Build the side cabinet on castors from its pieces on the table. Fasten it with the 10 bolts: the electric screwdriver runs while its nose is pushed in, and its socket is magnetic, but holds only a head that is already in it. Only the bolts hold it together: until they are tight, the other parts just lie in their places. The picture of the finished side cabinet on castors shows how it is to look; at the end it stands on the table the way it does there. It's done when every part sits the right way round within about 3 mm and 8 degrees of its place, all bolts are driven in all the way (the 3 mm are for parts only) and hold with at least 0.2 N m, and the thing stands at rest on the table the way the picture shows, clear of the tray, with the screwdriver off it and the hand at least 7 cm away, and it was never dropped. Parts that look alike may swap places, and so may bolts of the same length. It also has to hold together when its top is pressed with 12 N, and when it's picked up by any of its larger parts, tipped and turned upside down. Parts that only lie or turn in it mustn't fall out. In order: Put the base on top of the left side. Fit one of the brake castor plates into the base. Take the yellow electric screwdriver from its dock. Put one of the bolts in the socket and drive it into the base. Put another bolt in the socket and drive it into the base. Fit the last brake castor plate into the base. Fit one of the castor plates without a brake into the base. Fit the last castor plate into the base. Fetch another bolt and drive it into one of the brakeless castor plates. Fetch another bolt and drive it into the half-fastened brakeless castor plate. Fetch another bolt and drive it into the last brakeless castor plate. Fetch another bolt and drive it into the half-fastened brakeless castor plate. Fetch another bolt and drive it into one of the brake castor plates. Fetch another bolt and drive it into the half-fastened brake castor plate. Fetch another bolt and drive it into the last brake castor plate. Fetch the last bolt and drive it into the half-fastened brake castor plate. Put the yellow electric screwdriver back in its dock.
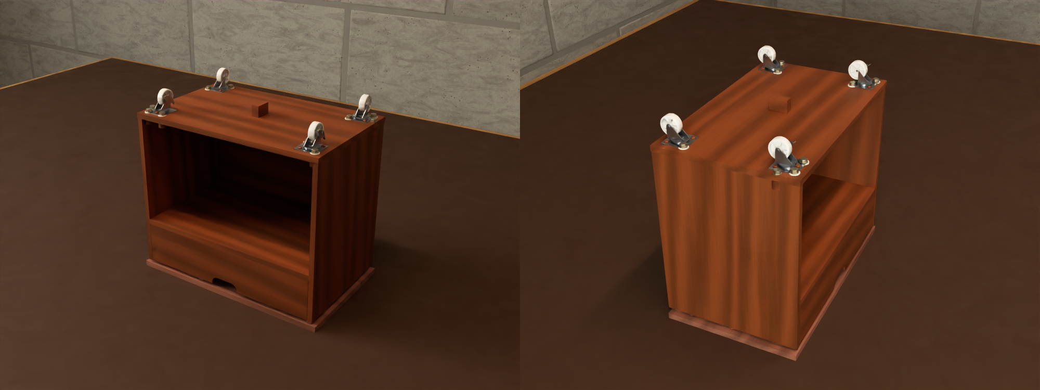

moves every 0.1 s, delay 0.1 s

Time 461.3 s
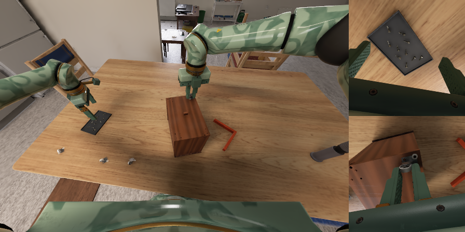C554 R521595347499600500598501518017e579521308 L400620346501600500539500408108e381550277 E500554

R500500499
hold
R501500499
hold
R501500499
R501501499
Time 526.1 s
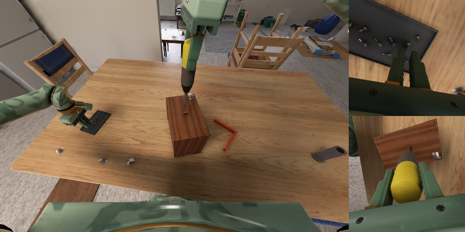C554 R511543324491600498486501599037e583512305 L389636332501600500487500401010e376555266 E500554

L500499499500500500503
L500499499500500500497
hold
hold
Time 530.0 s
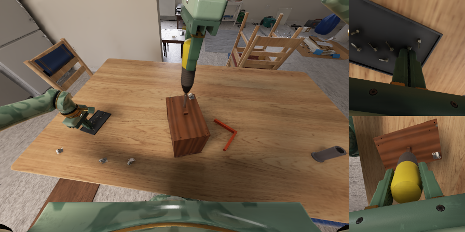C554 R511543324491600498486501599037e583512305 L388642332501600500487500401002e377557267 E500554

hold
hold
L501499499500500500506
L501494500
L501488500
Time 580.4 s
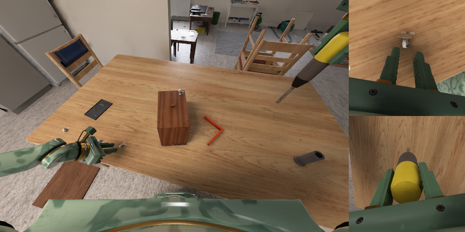C554 R599541329490600498486501599037e631514268 L432639304540582541570501429023e367551241 E500554

L501501500500500500496
hold
hold
hold
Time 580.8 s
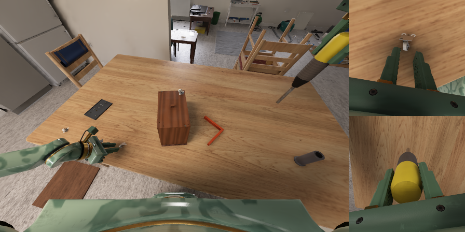C554 R599541329490600498486501599037e631514268 L433640305540582541571500429022e368552242 E500554

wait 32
L501500501
L502503502
L503506504
L504510506
L506512507501499500500
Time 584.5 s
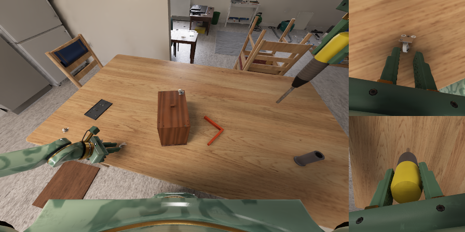C554 R599541329490600498486501599037e631514268 L434642306540582541570500429022e368554243 E500554

L505510505
L503507503
hold
hold
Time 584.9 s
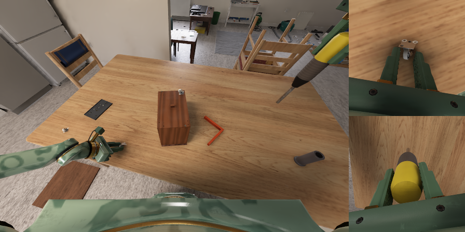C554 R599541329490600498486501599037e631514268 L435646308540582542571501430022e369558246 E500554

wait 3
L500500499
L501501500
L501502500
L501503501
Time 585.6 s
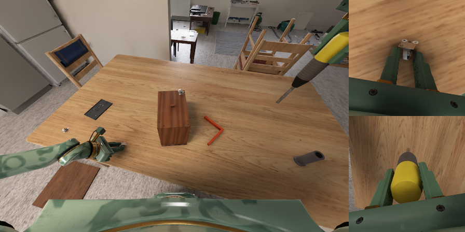C554 R599541329490600498486501599037e631514268 L436646309540582542571501430022e370559246 E500554

hold
L500500500
hold
hold
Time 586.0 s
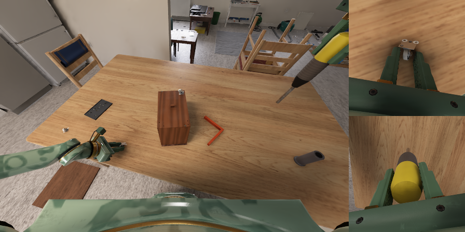C554 R599541329490600498486501599037e631514268 L436647309540582542571501430022e370559246 E500554

hold
L500499500
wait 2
L500500499500500500497
hold
L500500500500500500497
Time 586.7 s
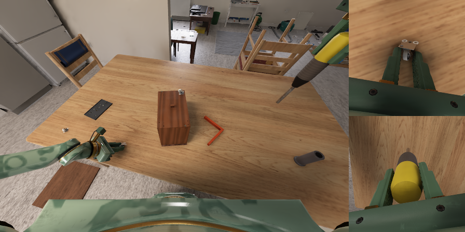C554 R599541329490600498486501599037e631514268 L436647309540582542571501430019e370559246 E500554

L500499500
L500499500500500500497
hold
L500500499500500500497
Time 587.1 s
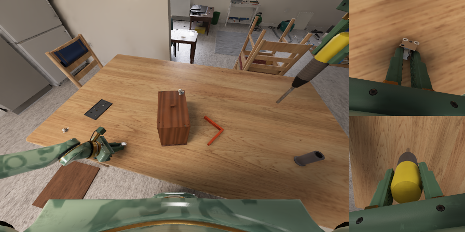C554 R599541329490600498486501599037e631514268 L436647309540582541571501430013e370559246 E500554

hold
L500500500500500500497
hold
hold
hold
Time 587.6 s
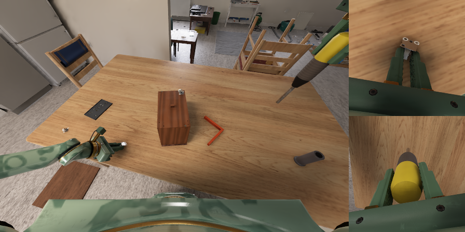C554 R599541329490600498486501599037e631514268 L436647309540582541571501430012e370559246 E500554

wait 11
L500498499
L500493499
L501485500499499498500
L502475501496497495500
L505471500493495491500
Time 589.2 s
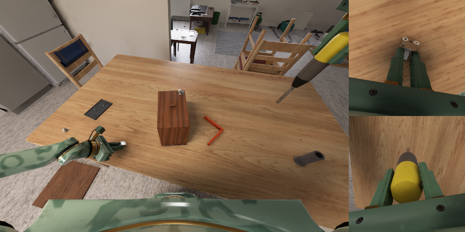C554 R599541329490600498486501599037e631514268 L436644309541582541571500430012e369558246 E500554

L506471500489492487500
L508474500486490484500
L509474501485489483500
L509475501484489483500
